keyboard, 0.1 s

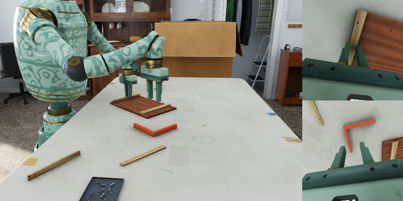R 10 306 1011, 0 100 1, -67 0 75, 37. L -133 431 1467, 0 100 0, 67 0 -75, 17. Base. Camera 458, 0 30 95, 100 1 0

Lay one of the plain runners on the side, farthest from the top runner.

L> f1 x17
